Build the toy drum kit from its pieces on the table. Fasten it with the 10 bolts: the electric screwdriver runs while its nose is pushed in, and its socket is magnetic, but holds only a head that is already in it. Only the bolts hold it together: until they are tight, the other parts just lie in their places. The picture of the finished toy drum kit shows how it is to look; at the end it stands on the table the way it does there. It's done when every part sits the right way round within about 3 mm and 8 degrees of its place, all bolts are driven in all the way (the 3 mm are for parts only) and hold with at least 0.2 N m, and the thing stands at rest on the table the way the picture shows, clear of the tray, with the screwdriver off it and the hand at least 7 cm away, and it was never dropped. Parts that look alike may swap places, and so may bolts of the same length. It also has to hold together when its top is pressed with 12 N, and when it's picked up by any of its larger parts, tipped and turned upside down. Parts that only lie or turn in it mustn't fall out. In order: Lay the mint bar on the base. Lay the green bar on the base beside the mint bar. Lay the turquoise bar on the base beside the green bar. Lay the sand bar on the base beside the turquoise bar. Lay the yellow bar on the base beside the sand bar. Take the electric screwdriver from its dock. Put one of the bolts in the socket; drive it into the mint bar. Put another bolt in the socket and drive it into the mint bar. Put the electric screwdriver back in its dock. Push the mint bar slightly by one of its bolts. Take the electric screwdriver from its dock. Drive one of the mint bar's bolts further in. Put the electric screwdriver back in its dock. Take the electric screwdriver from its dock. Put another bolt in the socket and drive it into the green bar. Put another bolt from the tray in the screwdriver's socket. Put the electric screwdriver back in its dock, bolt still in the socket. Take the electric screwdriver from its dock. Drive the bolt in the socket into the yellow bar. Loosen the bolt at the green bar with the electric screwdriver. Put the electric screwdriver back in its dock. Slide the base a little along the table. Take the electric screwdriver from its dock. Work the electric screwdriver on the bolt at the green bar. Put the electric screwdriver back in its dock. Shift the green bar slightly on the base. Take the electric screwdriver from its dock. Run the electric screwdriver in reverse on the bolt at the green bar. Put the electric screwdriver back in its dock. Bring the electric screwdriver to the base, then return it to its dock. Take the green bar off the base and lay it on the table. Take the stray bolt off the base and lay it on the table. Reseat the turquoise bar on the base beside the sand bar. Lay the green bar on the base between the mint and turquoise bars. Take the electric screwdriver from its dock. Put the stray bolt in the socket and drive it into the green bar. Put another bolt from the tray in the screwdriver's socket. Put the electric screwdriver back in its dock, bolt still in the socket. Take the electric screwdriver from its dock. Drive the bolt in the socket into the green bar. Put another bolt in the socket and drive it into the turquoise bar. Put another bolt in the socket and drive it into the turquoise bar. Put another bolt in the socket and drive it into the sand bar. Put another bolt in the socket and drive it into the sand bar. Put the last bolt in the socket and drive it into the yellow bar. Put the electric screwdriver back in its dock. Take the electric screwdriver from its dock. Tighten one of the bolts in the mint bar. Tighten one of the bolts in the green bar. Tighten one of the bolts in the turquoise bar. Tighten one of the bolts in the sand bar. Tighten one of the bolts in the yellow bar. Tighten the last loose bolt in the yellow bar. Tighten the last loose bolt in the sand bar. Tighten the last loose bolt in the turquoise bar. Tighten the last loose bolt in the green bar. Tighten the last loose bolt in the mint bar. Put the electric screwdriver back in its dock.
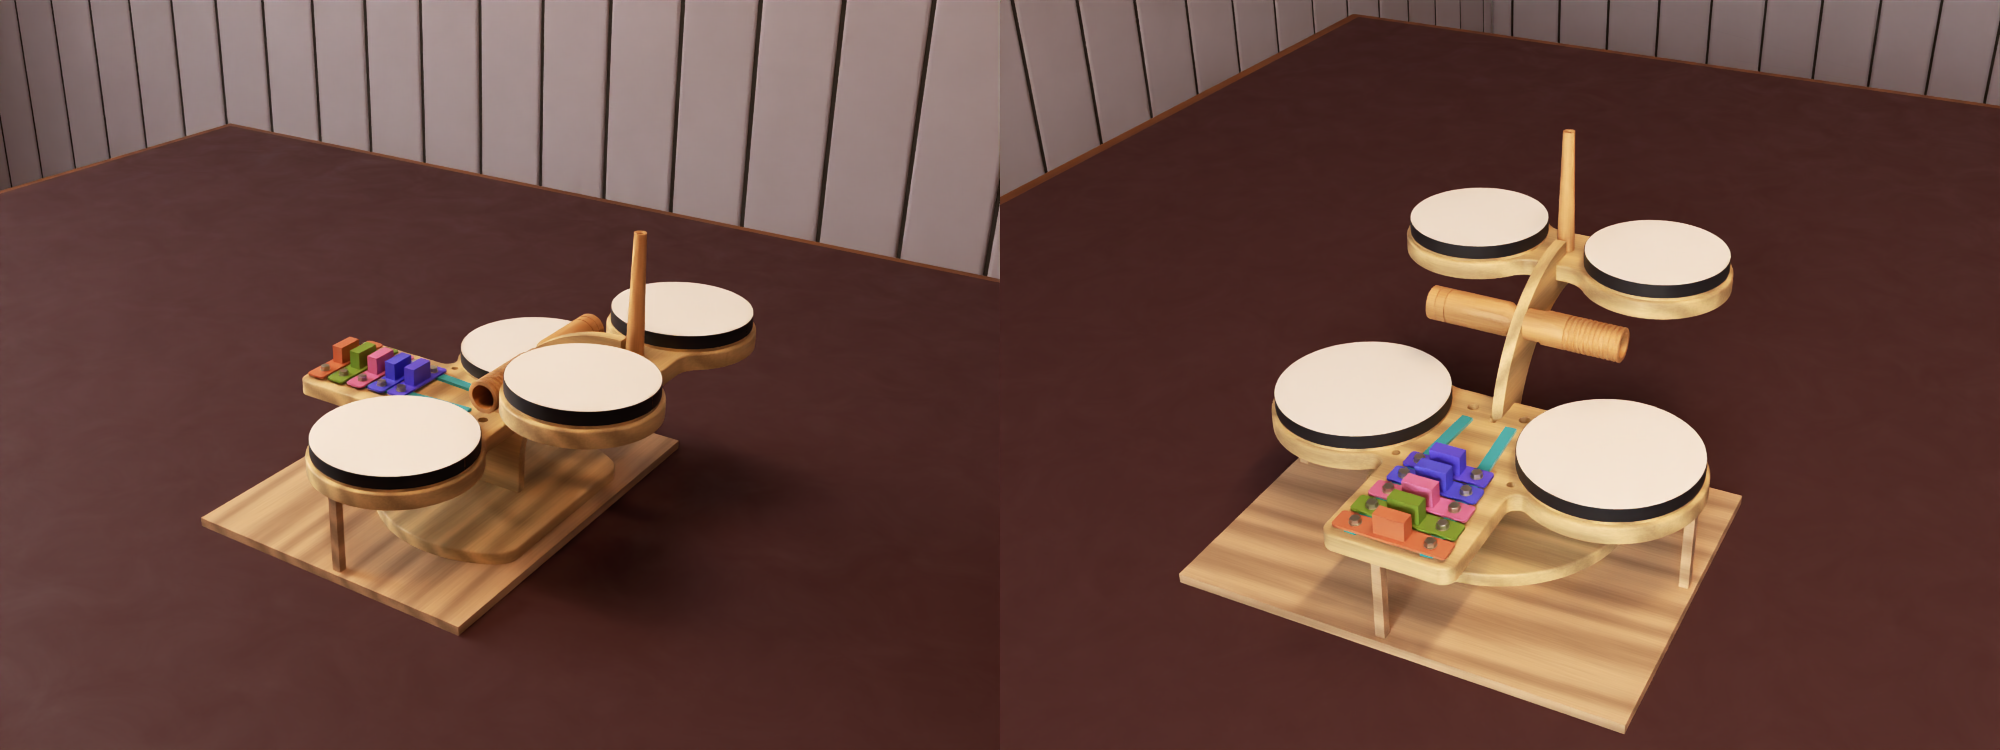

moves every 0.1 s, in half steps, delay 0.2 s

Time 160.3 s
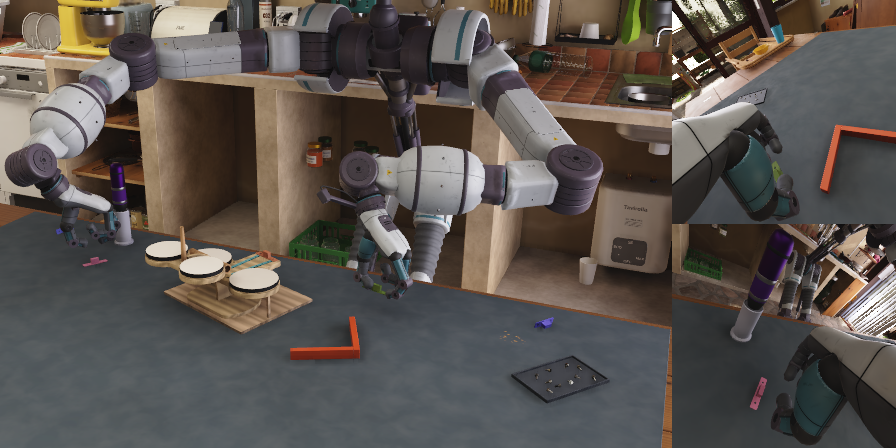C521 R356682678500600500587500549011t524536634i526580635m509554593e369587756 L519679610491599490423499563022t524471633i525412635m509446593e617622638

L471512509512468493500e422438465
L469522510514462492500e418456474
L471528509512462493500e425476483
L480530504511472494500
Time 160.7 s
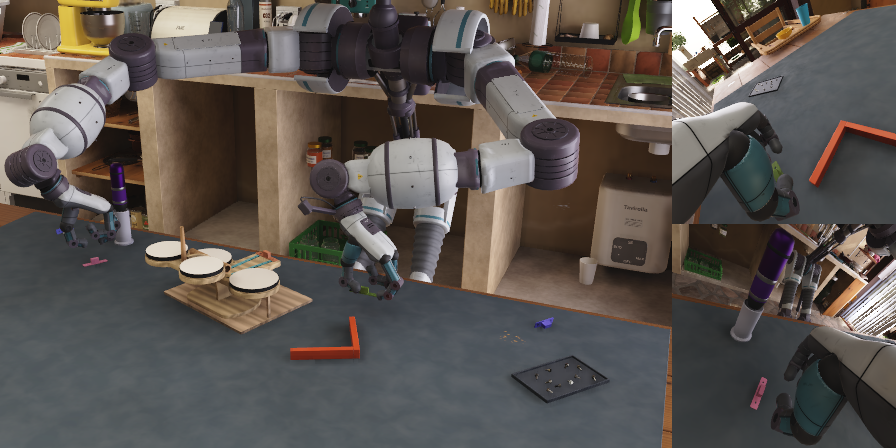C521 R356682678500600500587500549011t524536634i526580635m509554593e369587756 L514682612497600495411499545022t524471633i525412635m509446593e602609630

L489524501507484496500e471506497
L496510500
hold
hold
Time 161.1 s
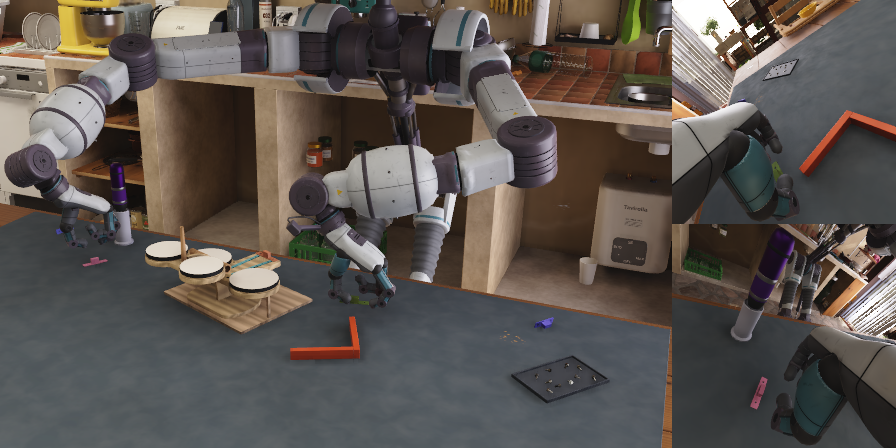C521 R356682678500600500587500549011t524536634i526580635m509554593e369587756 L511686612500600500405500532022t524471633i525412635m509446593e594609629

Lt501500500
hold
hold
hold
hold
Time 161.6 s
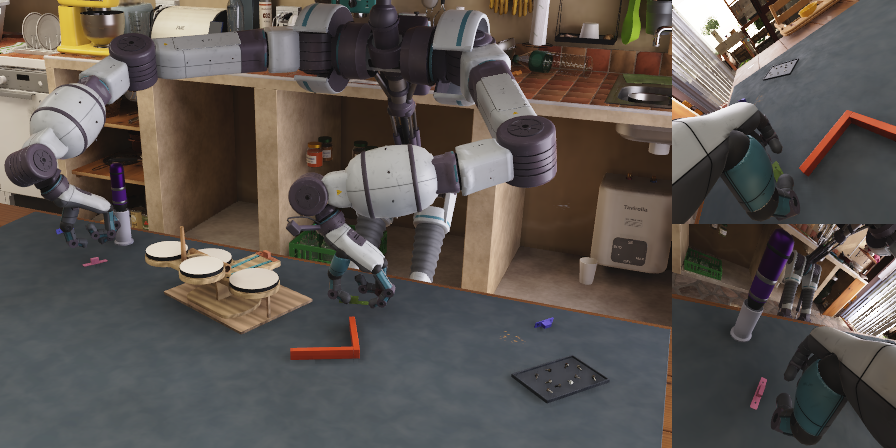C521 R356682678500600500587500549011t524536634i526580635m509554593e369587756 L511686612500600500405500532022t525471633i525412635m509446593e594609629

Lt499500500
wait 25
Lt501500500
hold
hold
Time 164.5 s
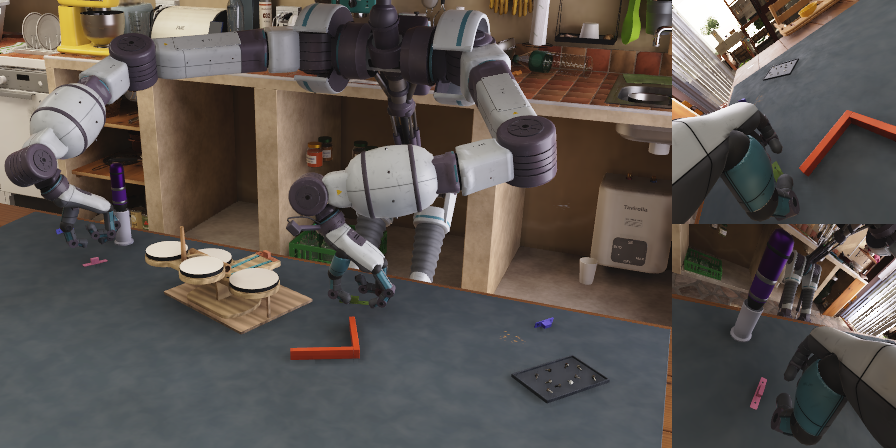C521 R356682678500600500587500549011t524536634i526580635m509554593e369587756 L511686612500600500405500532022t524471633i525412635m509446593e594609629

hold
Lt500500499
Lt499500499
hold
Lt499500500
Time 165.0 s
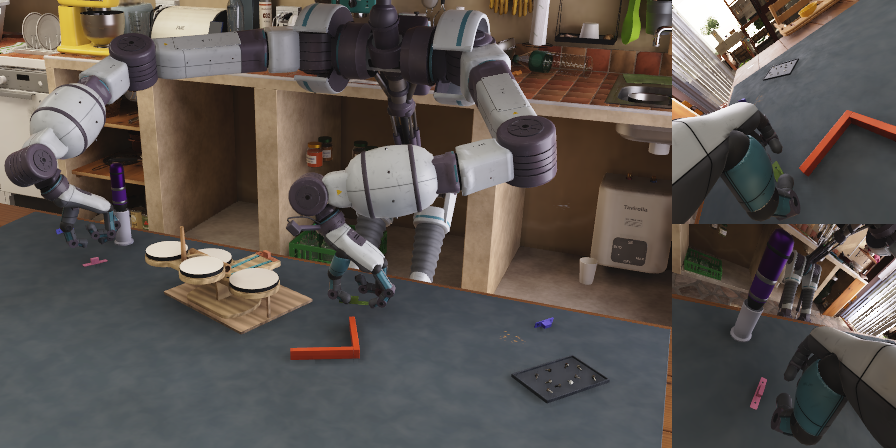C521 R356682678500600500587500549011t524536634i526580635m509554593e369587756 L511686612500600500405500532022t525471633i525412635m509446593e594609629

hold
hold
hold
hold
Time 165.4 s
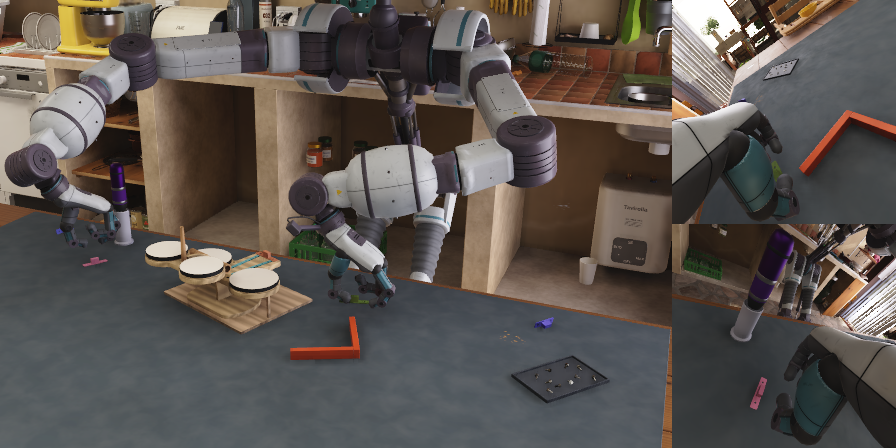C521 R356682678500600500587500549011t524536634i526580635m509554593e369587756 L511686612500600500405500532022t524471633i525412635m509446593e594609629

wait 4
L500502500
L500504496e497492499
L501510493e494484497
L498516488e491484496
L498522488t501500500e491488496
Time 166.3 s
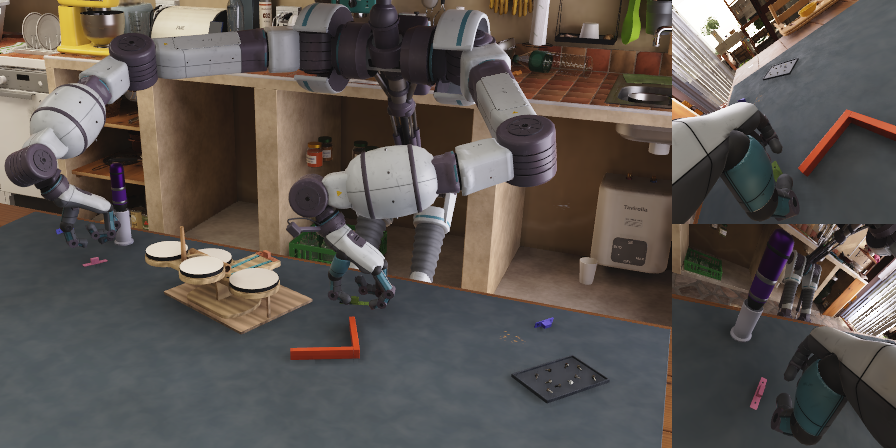C521 R356682678500600500587500549011t524536634i526580635m509554593e370587756 L511687611500600500405500532022t524471633i525412635m509446593e593607629

L497522490e489488497
L499522494e492488498
L499520498e490490498
L499520498e492492498
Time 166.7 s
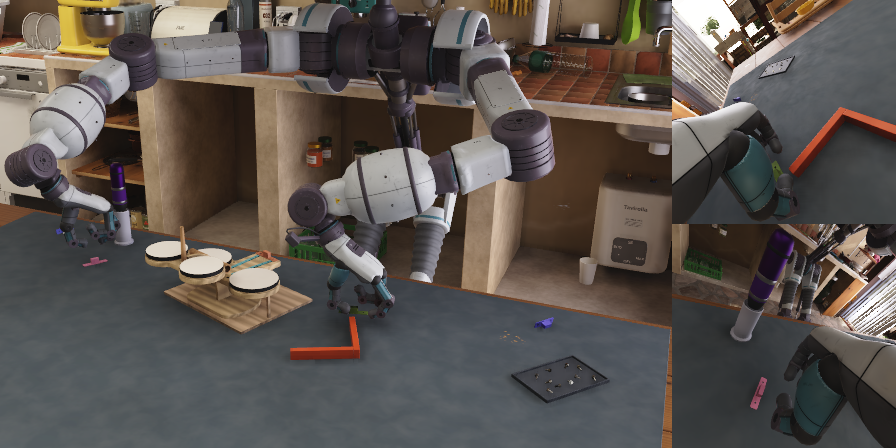C521 R356682678500600500587500549011t524536634i526580635m509554593e369587756 L511692609500600500405500532022t525471633i525412635m509446593e591605628

L499516498
L497510499
L498504501t499500500
hold
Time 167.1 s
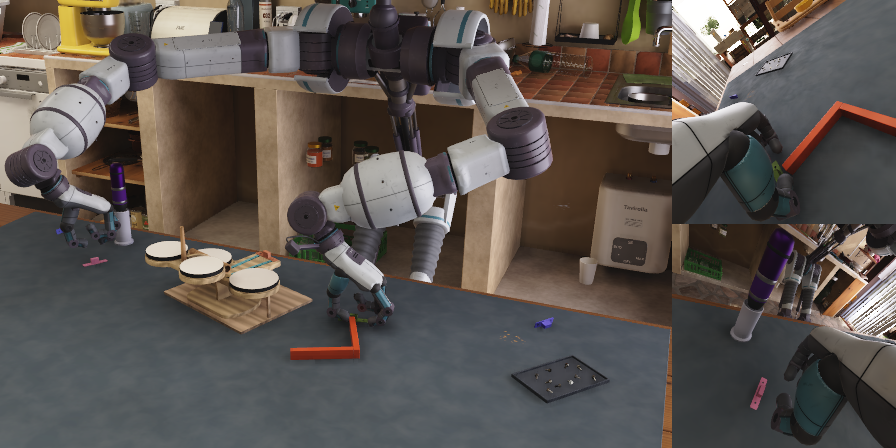C521 R356682678500600500587500549011t524536634i526580635m509554593e369587756 L510695609500600500405500532022t525471633i525412635m509446593e590604628

hold
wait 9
L499500498
L498500496
L497500495
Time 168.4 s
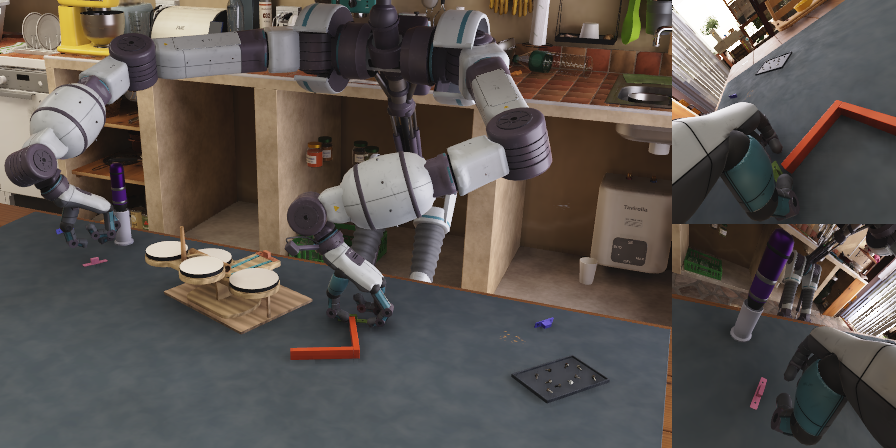C521 R356682678500600500587500549011t524536634i526580635m509554593e369587756 L511695609500600500405500532022t524471633i525412635m509446593e590605628

L497498495
L499498494t501500500
L499498494
L498500492
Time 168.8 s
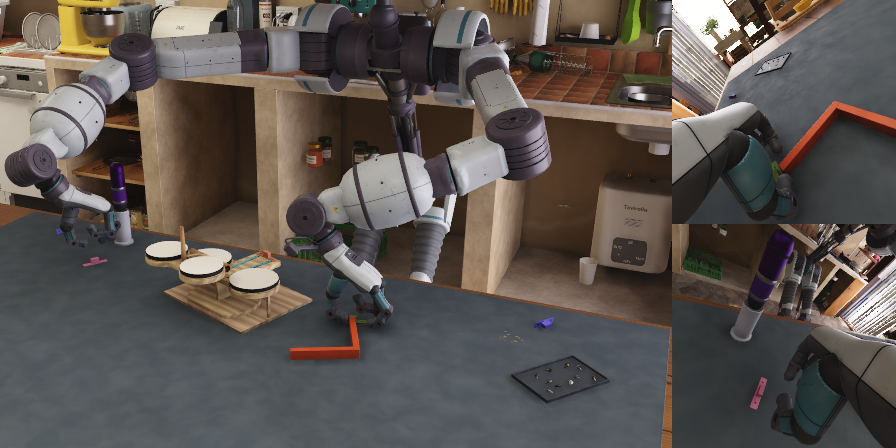C521 R356682678500600500587500549011t524536634i526580635m509554593e369587756 L510695608500600500405500532022t524471633i525412635m509446593e589604628

L498500492
L499500494
L497500495
L497500495t499500501
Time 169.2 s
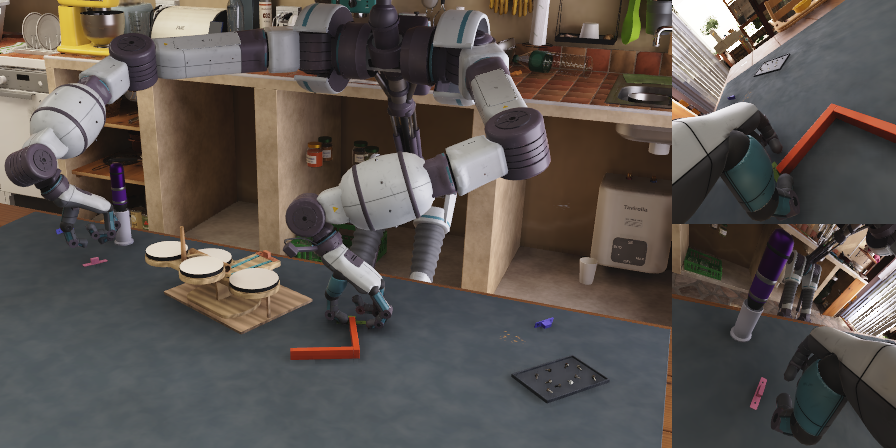C521 R356682678500600500587500549011t524536634i526580635m509554593e369587756 L510695607500600500405500532022t525471633i525412635m509446593e589604628

L499500494
L499500494
L499500494
L499500494
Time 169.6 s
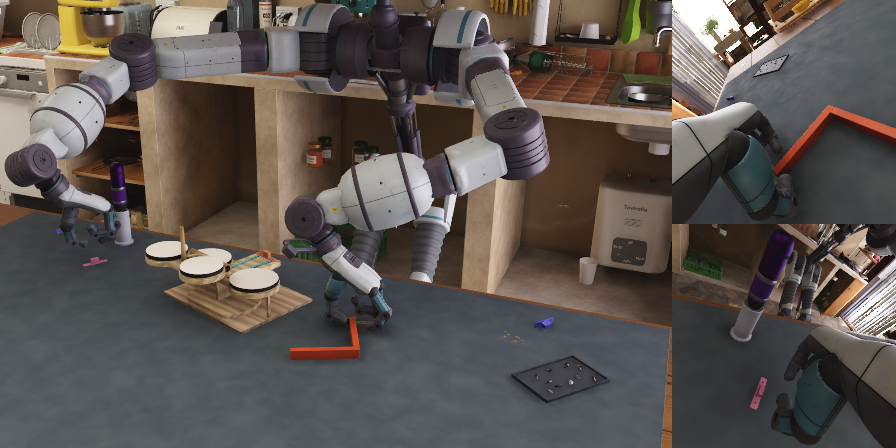C521 R356682678500600500587500549011t524536634i526580635m509554593e369587756 L509695605500600500405500532022t524471634i525412635m509446593e588604628

L499500494
L499498494
L496498493
L496498493
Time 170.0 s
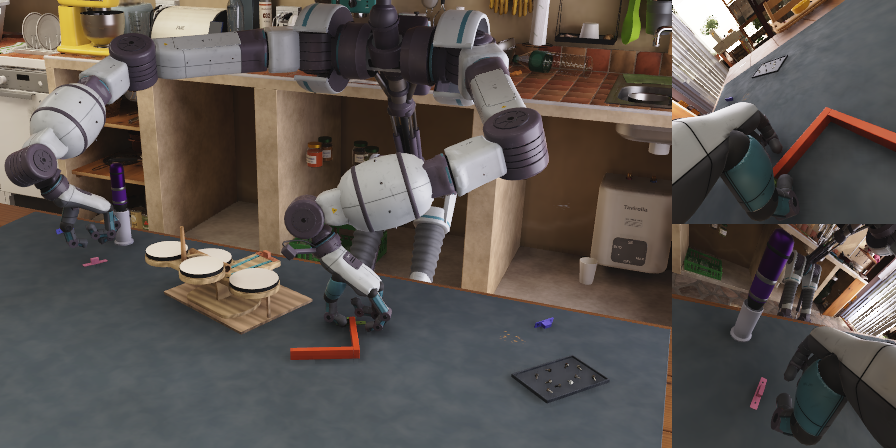C521 R356682678500600500587500549011t524536634i526580635m509554593e369587756 L509695604500600500405500532022t524471634i525412635m509446593e588604628

L497500495
Le497492499
hold
hold
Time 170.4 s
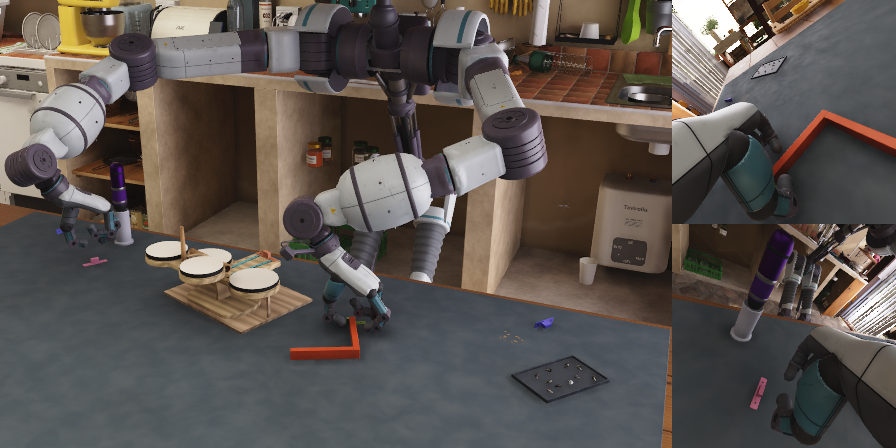C521 R356682678500600500587500549011t524536634i526580635m509554593e369587756 L509695603500600500405500532022t524471634i525412635m509446593e587604628

hold
hold
hold
hold
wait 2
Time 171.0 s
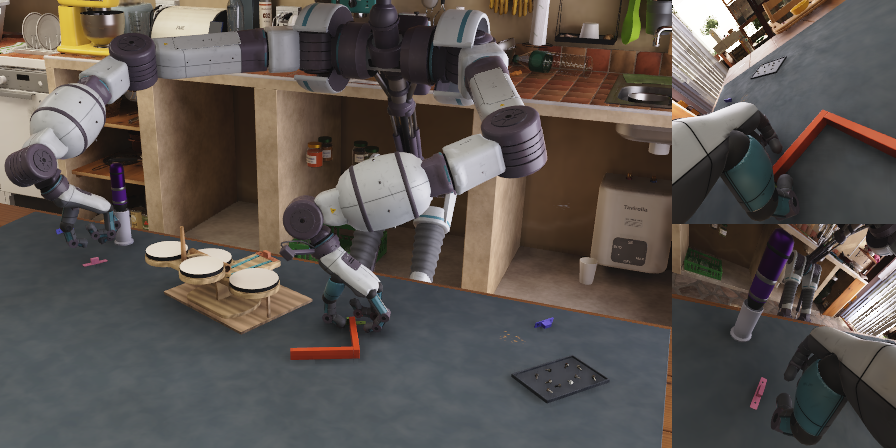C521 R356682678500600500587500549011t524536634i526580635m509554593e369587756 L509695603500600500405500532022t524471634i525412635m509446593e587603628

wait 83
L499496498
L500492500t500499500i500501500
L500484500t500496499i500504500
L500476500t500495499i500505500
L500470500500506500500t500496500i500505500
L501470502500516500500i500504500
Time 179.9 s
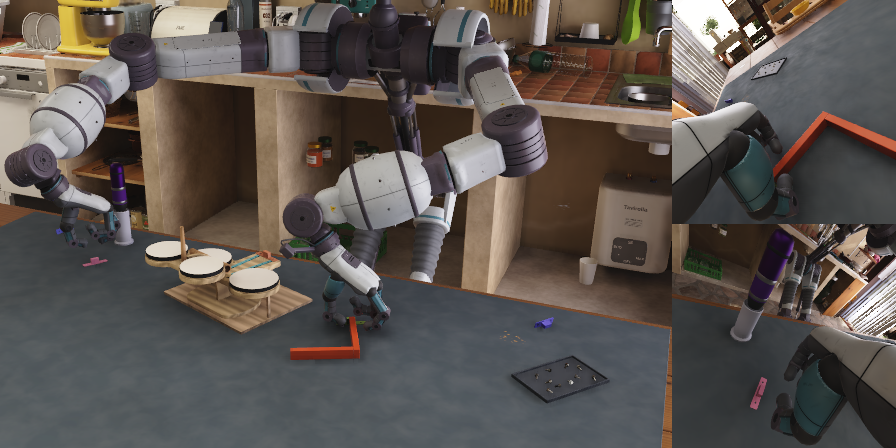C521 R356682678500600500587500549011t524536634i526580635m509554593e370587756 L509693603500600500405500532018t524469633i525415635m509446593e587602628

L501470502500534500500t500499500i500502500
L498470501500550500500t500498500e530458497
L499474503500560500500t500500499i500502499m500500499
L499478503500564500500t500499499i500503499m500500496
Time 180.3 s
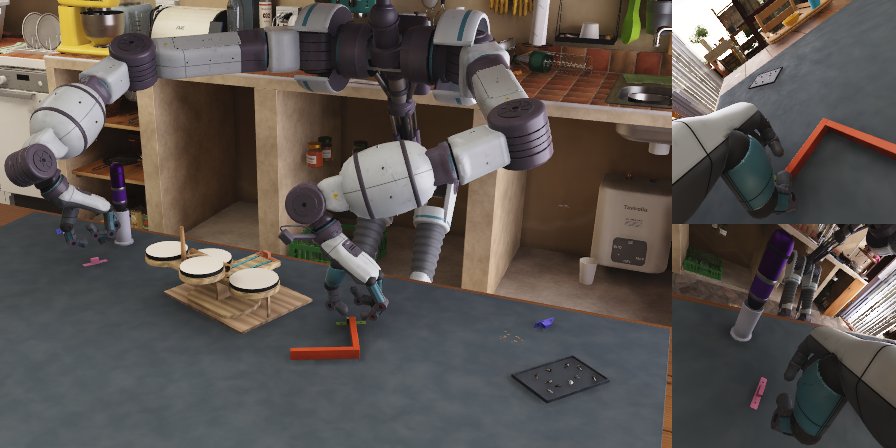C521 R356682678500600500587500549011t524536634i526580635m509554593e370587756 L508686603500600500412500548013t524466633i526419635m509446593e592596627

L498482505501568502500e553460501
L497478504501572502500t500500501i500498501m500500499
L498484508500572500500t500500501i500498501m500500503
L496488509501570502500e560470511
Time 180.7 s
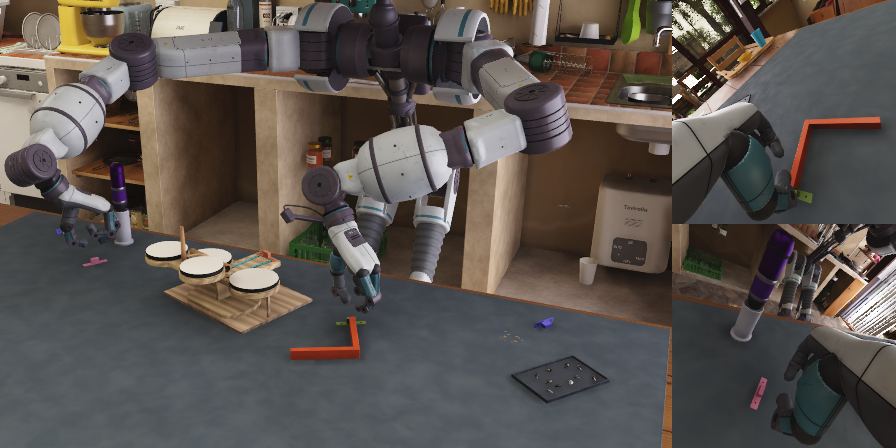C521 R356682678500600500587500549011t524536634i526580635m509554593e369587756 L508682604500600500444500583010t524464632i526422634m509446589e602588627

L496498509501564502500
L497500506501556502500m500500501
L498502505501540502500e540490511
L499500503501524502500
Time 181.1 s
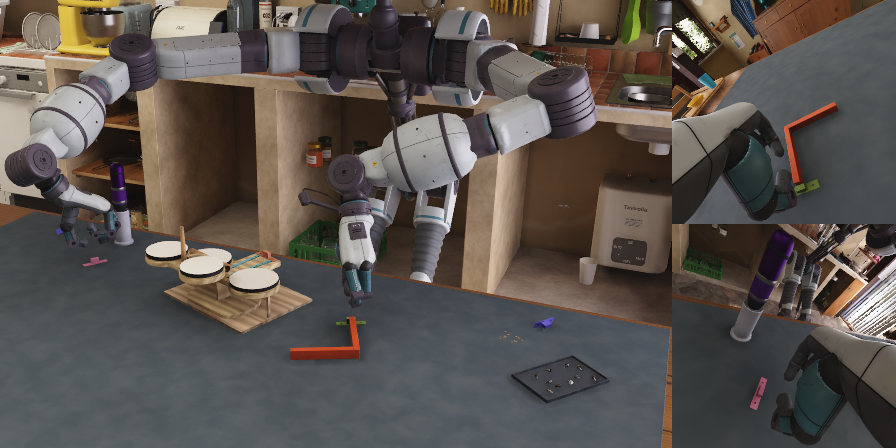C521 R356682678500600500587500549011t524536634i526580635m509554593e369587756 L507680605501600500490500599011t524464633i526420635m509446592e613583629

L500500500501512502500
L501502502501504502500
L500500500
hold
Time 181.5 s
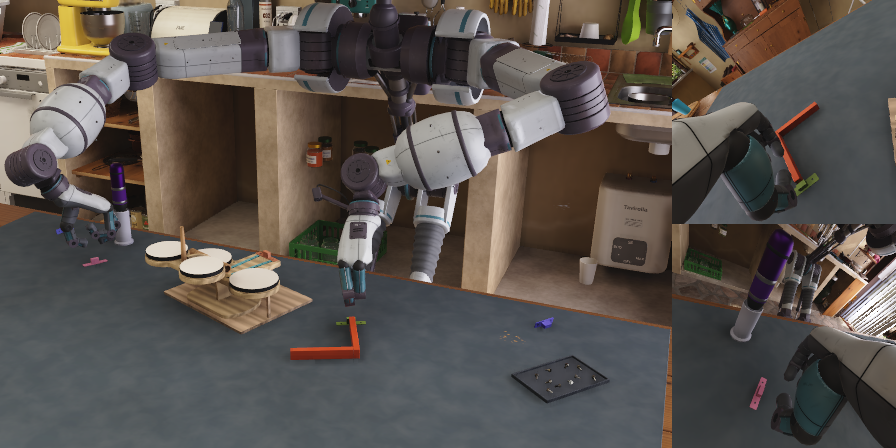C521 R356682678500600500587500549011t524536634i526580635m509554593e370587756 L507680606501600500506500600011t524465633i526420635m509446593e616582630

hold
hold
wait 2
Le508518502
Le514538506
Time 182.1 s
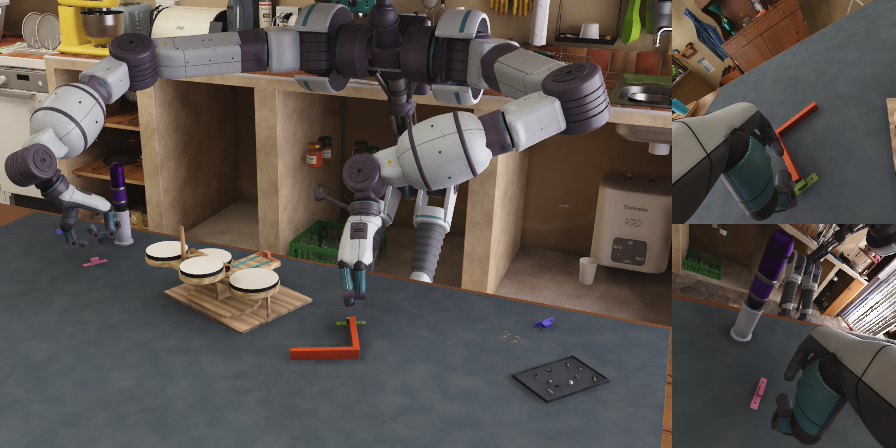C521 R356682678500600500587500549011t524536634i526580635m509554593e370587756 L507680606500600500506500600011t524465633i526420635m509446593e616582630

L500502500e517550507
Le517550507
Le516552509
Le515548510
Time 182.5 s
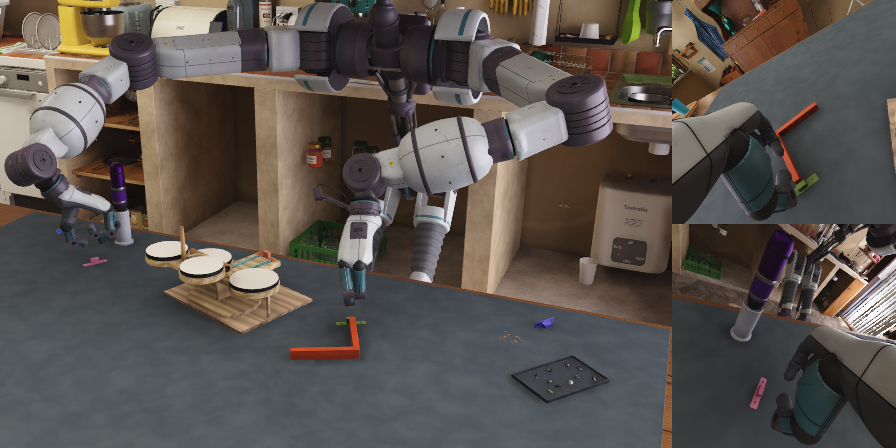C521 R356682678500600500587500549011t524536634i526580635m509554593e369587756 L507680606500600501506499600011t524465633i526420635m509446593e619591632

hold
hold
hold
hold
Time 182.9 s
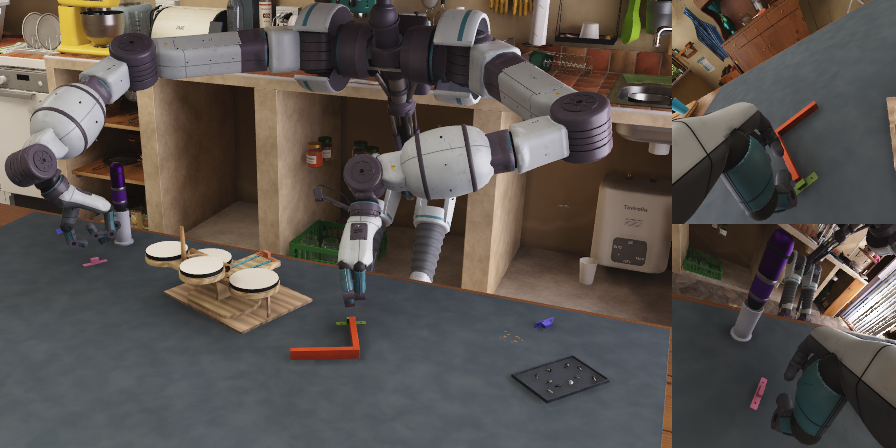C521 R356682678500600500587500549011t524536634i526580635m509554593e370587756 L507680606500600500506499600011t524465633i526420635m509446593e621597633

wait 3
L500498500500504500500
L502494499500512500500
L504488498500524500500
L503480496500540500500
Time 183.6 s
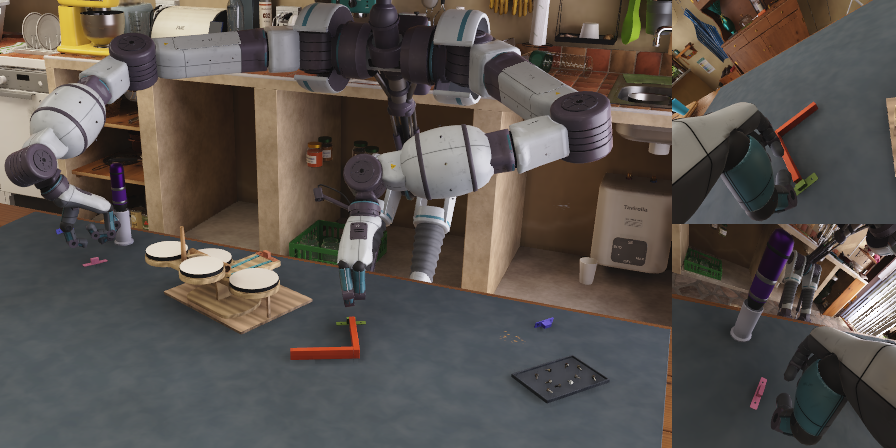C521 R356682678500600500587500549011t524536634i526580635m509554593e370587756 L507680606500600500508500600011t524465633i526420635m509446593e622597633

L502476495501556502500
L501480493501566502500e556472520
L501490493501570502500
L501500493501568502500
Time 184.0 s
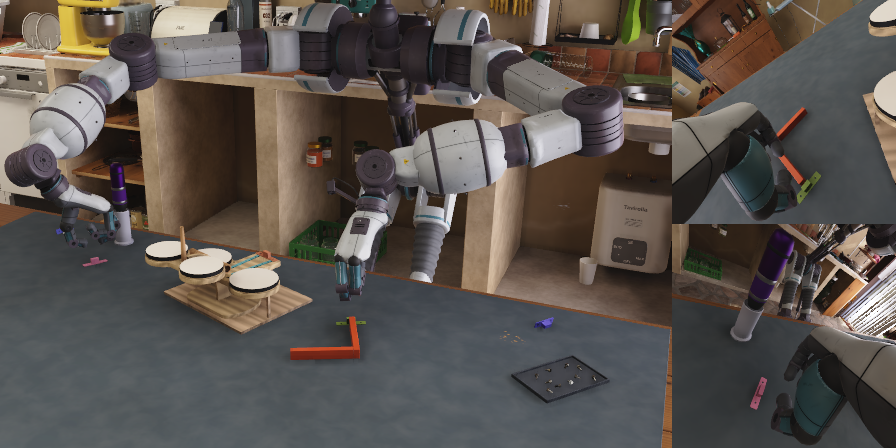C521 R356682678500600500587500549011t524536634i526580635m509554593e369587756 L507676605501600500539499592011t524465633i526420635m509446593e631592636

L502508495502566504500e526478511
L502516495502564504500
L500520496501562502500e496464497
L500518496503556501500
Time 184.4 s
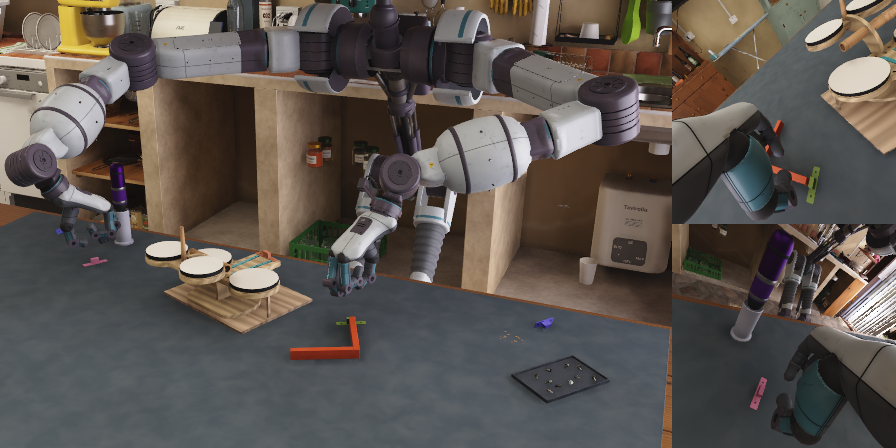C521 R356682678500600500587500549011t524536634i526580635m509554593e369587756 L507676604501600500578499563011t524465633i526420635m509446593e637588638

L500516496503552501500
L501518497503546501500
L501512497501536502500
L501510497501524502500e494508497
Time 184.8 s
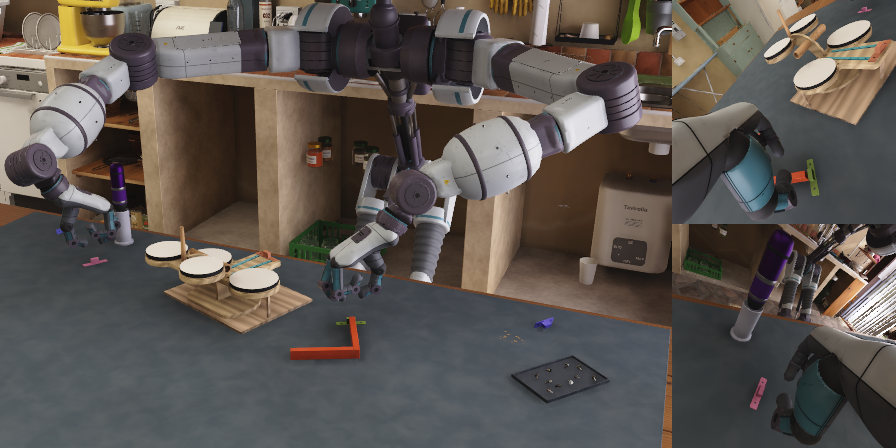C521 R356682678500600500587500549011t524536634i526580635m509554593e370587756 L507680604501600500596499527011t524465633i526420635m509446593e634583637

L500506500
hold
hold
hold
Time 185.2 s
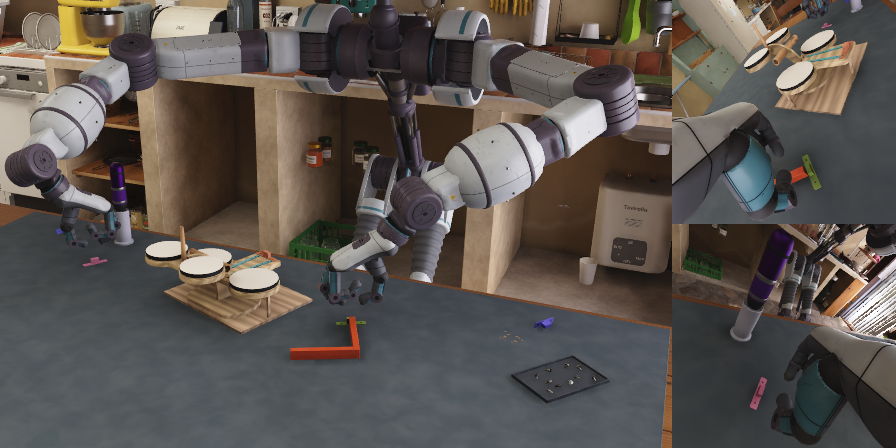C521 R356682678500600500587500549011t524536634i526580635m509554593e369587756 L507682603500600500599500513011t524465633i526420635m509446593e633584637

hold
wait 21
L500500500500502500500
hold
hold
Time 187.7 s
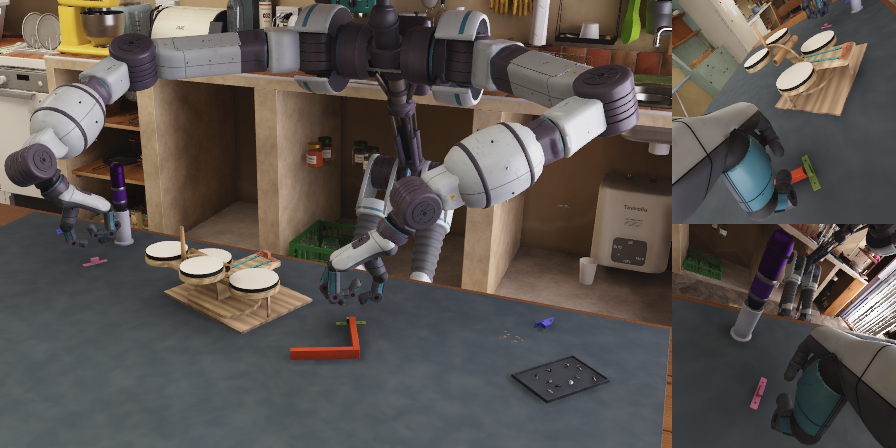C521 R356682678500600500587500549011t524536634i526580635m509554593e369587756 L507682603500600500599500513011t524465633i526420635m509446593e633585637

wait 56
L500502500
L502508504
L500518509
L500532516
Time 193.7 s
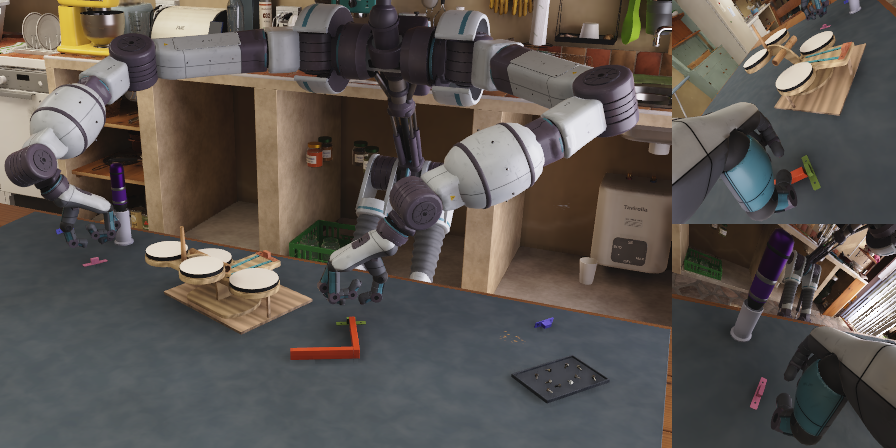C521 R356682678500600500587500549011t524536634i526580635m509554593e369587756 L507682603500600500599500512011t524465633i526420635m509446593e633585637

L497542520
L497544520500498500500
L497540515e489510497
L498530510
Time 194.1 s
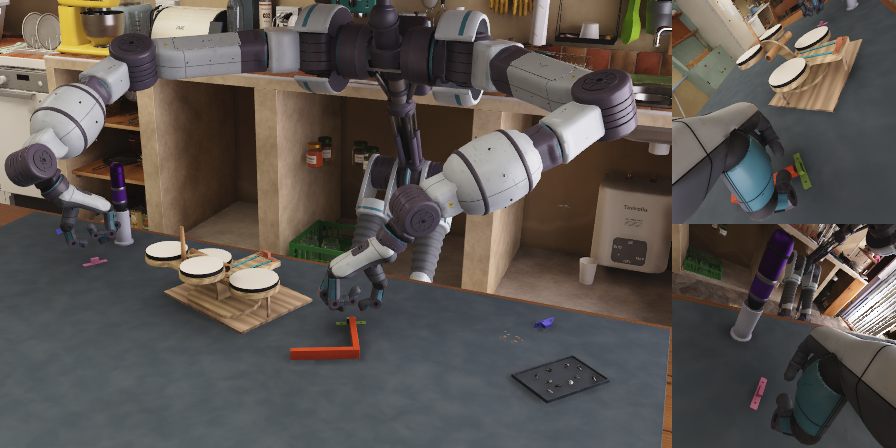C521 R356682678500600500587500549011t524536634i526580635m509554593e369587756 L507689607500600500599500512011t524465633i526420635m509446593e632588636

L498522505
L502518504
L500510500
hold
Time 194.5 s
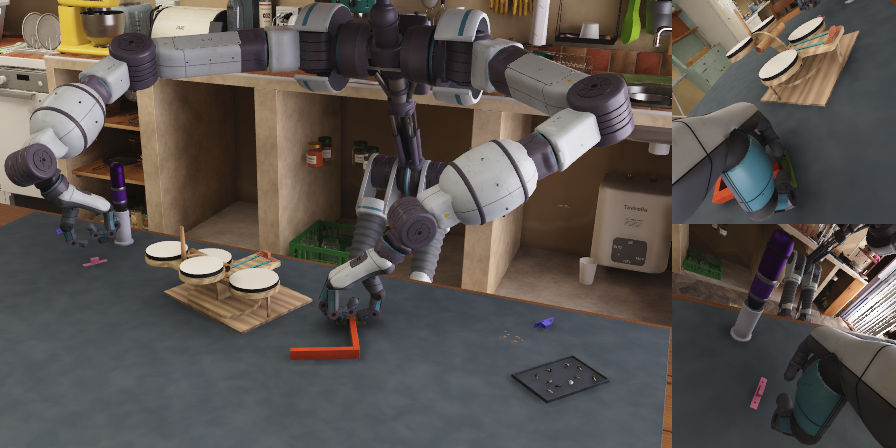C521 R356682678500600500587500549011t524536634i526580635m509554593e370587756 L507695609500600500599500513011t524465633i526420635m509446593e630590636

hold
hold
Li499499500
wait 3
Lt500498500i500501501
L502498499i500501500
Lt500498499i500502499m500500497
Lt500498499i500502499m500501496
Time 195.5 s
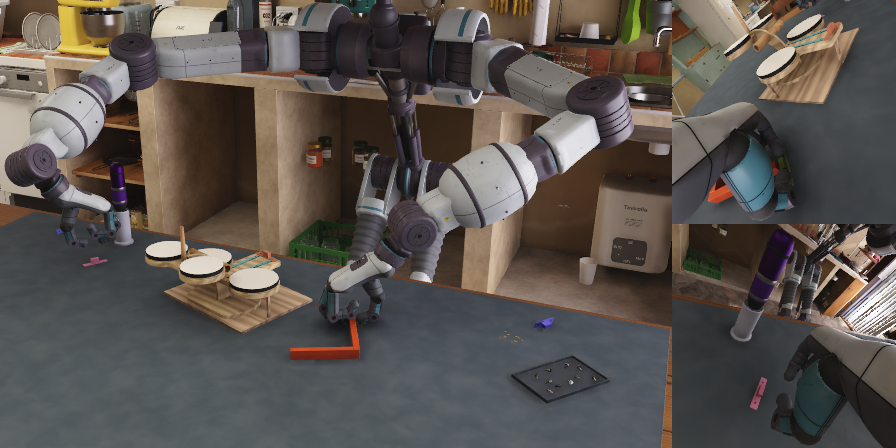C521 R356682678500600500587500549011t524536634i526580635m509554593e370587756 L507695609500600500599500513010t524463633i526420635m509446593e630590636

Lm500500496
Li500501500m500500496
Lt500499500i500501500m500500496
Lt500499500i500501500m500500496
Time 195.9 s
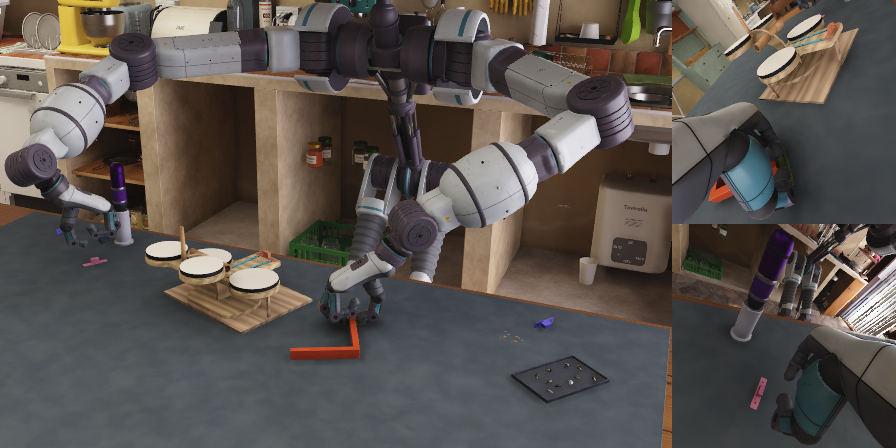C521 R356682678500600500587500549011t524536634i526580635m509554593e370587756 L507695609500600500599500513007t524461632i526422634m509446587e631590636

Lt500499500i500501500m500499497
Lt500498500i500501500
Li500501500
Li500502500
hold
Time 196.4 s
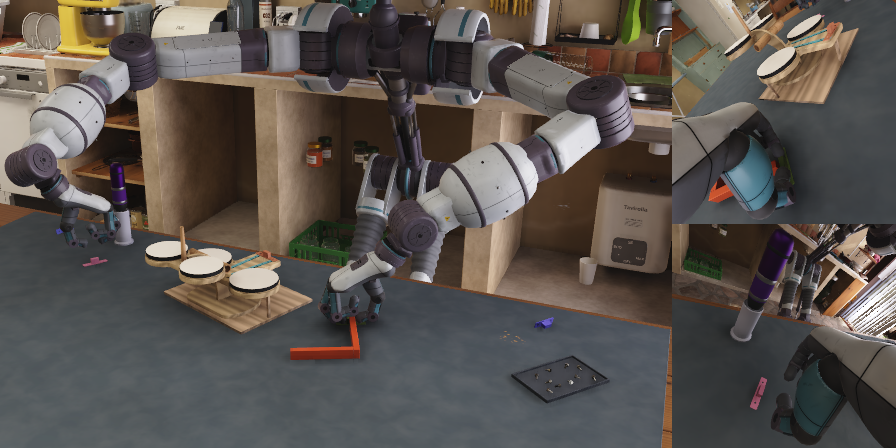C521 R356682678500600500587500549011t524536634i526580635m509554593e370587756 L507695609500600500599500513004t524460633i527424635m509445583e631590636

Lt500498500
hold
Lt500498499
Lt500498499i500502499
hold
hold
Li500502500
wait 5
L500498500
L498494501
L496484502500502500500
L492468506500504500500t500498500
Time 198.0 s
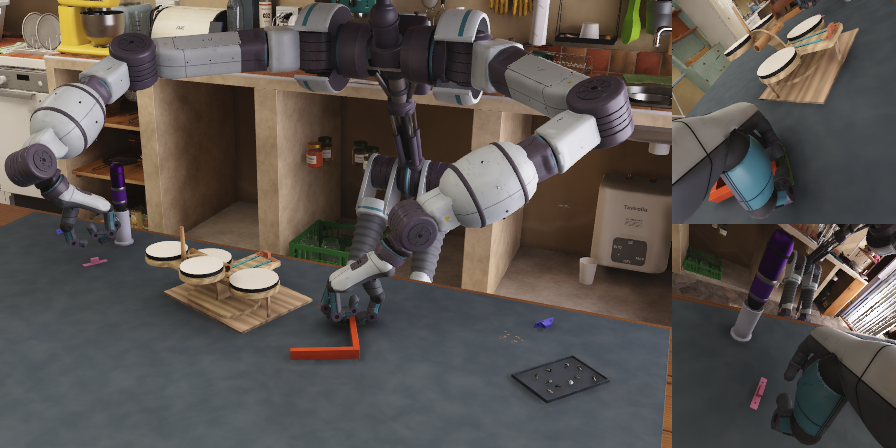C521 R356682678500600500587500549011t524536634i526580635m509554593e370587756 L507695609500600500599500513004t524459633i526424635m509445583e631590636

L488448511500508500500
L482430517500510500500i501503499e499468498
L475420518500514500500t501497499
L468416524502518499500
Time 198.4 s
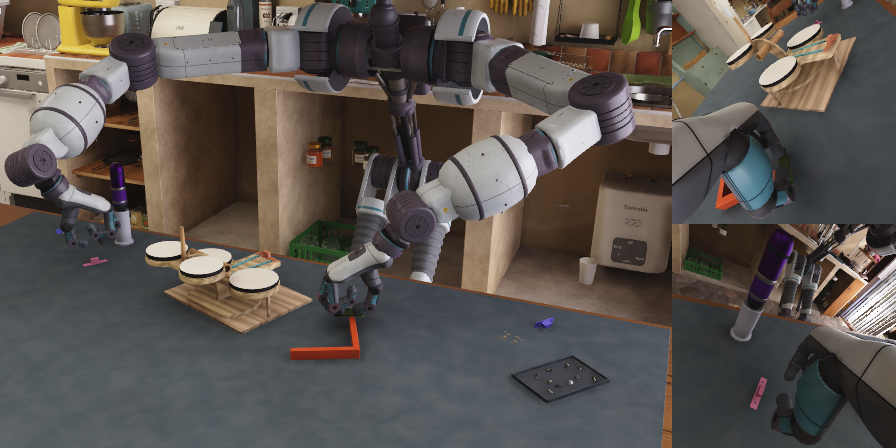C521 R356682678500600500587500549011t524536634i526580635m509554593e370587756 L505687610500600500600500509004t524459633i526424635m509445583e631586636

L460426531502522499500e476474490
L452444537502524499500
L443468546502528499500
L433486556502532499500e439504478
